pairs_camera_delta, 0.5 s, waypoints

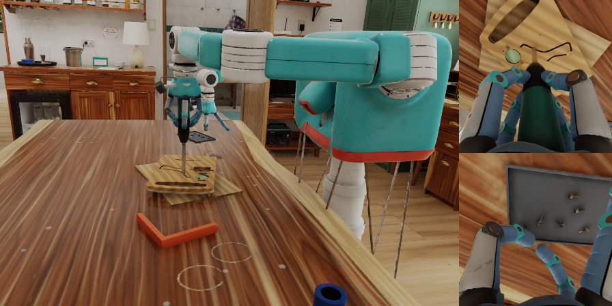R -97 -94 1508, -4 95 31, -2 -31 95, 7, tips 0 -10 111, 96 0 109, 0 10 111, -92 0 112. L -123 -81 983, -6 93 35, -99 -1 -15, 20, tips 0 17 122, 17 0 122, 0 -17 122, -18 0 122. Base. Camera 1166, 5 -95 -30

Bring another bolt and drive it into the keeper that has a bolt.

R: position x=-1 y=+0 z=+0 grip=-1 thumb thumb_x=+0 thumb_y=+0 thumb_z=+0 index index_x=-1 index_y=+0 index_z=+1 middle middle_x=+0 middle_y=+0 middle_z=+0 ring ring_x=-4 ring_y=+0 ring_z=-3 | L: position x=+1 y=+4 z=+1 rotation rx=-0.2 ry=+0.1 rz=-0.2 grip=-15 thumb thumb_x=+1 thumb_y=-25 thumb_z=-16 index index_x=-34 index_y=-2 index_z=-26 middle middle_x=+2 middle_y=+36 middle_z=-29 ring ring_x=+39 ring_y=-2 ring_z=-37 | base forward=+0 left=+0 turn_left=+0.0
